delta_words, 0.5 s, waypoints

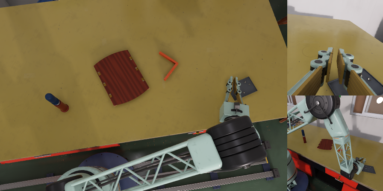R 472 1140 433, 20 28 94, 98 -4 -19, 11. Base. Camera 1235, -1 95 30, 100 1 0

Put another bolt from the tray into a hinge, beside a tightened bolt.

R right 97 down 52 away 13 tipaway 1 cw 14 tipleft 2 B500500500
